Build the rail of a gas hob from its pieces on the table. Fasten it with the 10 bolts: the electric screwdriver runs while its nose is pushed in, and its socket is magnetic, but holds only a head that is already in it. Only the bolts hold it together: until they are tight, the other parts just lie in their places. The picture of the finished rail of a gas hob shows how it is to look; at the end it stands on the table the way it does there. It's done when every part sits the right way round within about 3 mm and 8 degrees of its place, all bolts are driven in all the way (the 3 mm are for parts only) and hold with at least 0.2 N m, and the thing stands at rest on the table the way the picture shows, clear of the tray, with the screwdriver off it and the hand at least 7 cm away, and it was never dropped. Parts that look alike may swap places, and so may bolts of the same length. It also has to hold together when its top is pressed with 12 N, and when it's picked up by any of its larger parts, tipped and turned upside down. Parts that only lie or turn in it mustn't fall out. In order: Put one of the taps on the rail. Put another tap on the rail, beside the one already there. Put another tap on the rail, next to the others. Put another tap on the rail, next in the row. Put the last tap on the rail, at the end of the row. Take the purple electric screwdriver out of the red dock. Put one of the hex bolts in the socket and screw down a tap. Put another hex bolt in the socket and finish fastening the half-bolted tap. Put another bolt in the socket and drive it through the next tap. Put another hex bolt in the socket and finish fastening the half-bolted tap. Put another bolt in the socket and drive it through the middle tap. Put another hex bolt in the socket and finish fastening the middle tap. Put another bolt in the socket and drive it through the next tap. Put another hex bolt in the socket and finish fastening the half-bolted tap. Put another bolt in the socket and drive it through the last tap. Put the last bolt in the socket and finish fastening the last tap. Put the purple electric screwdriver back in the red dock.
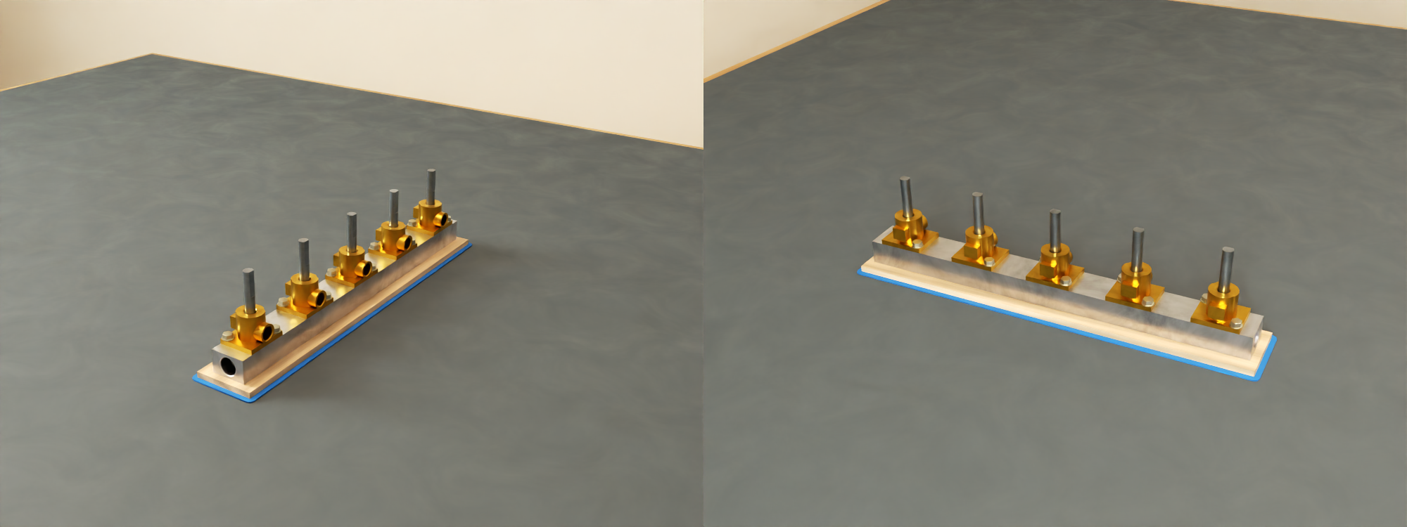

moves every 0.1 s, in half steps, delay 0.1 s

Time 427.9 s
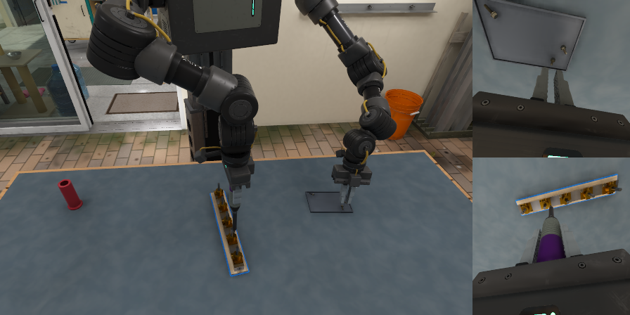C539 R500643383500600500475500597031e449541381 L594683415499597478600500494012e612596488

hold
hold
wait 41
L500502500
R498504499 L499510497
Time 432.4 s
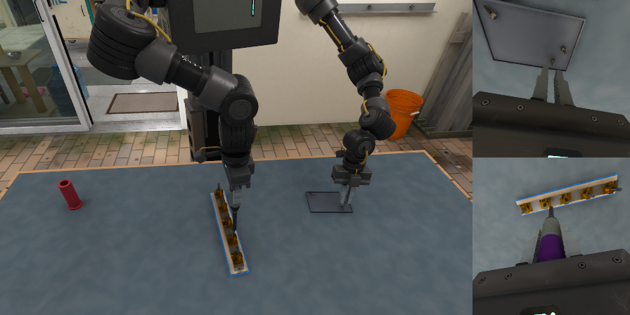C539 R500643383500600500475500597031e449541381 L594683415499597478600500494012e612596488

R499510497 L500520496500498500500
R497514497e504504501 L500524494
R498510499 L498524493
R497506501 L500520494
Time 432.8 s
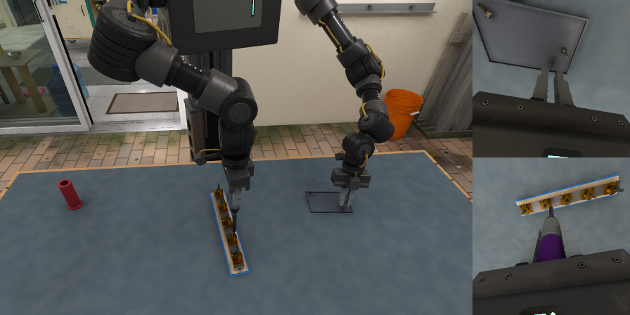C539 R500645383500600500475500597031e449542381 L594686414499598478600500495012e610597487

R496502500 L499518497
R499500497 L499514497
R501500496 L499512497
R503500499 L501508498
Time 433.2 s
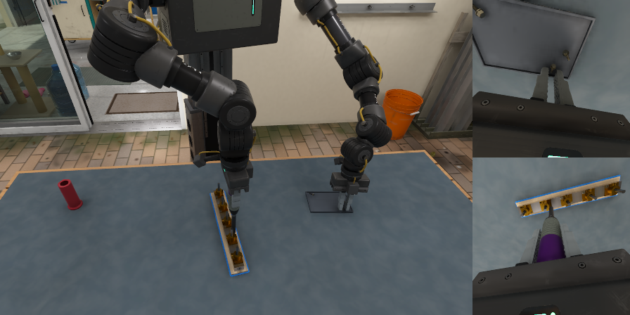C539 R500646383500600500475500597031e449542381 L594690413499597478600500495012e608598486

R503500503
R500500504
R497500501
R497500497
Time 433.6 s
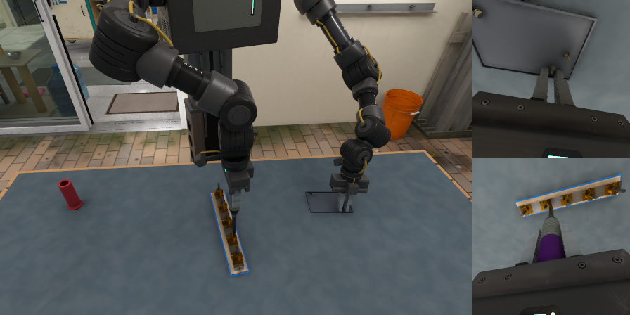C539 R500646383500600500475500597031e450542381 L594691413499597478600500495011e608598485

R500500494
R503500497
R506500502
R500500504
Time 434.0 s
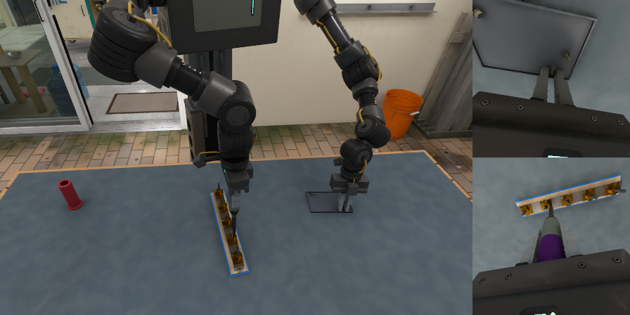C539 R500646382500600500476500597031e450542381 L594691413499597478600500495011e608598485

R495500502
R495500496
R501500492
R506502496
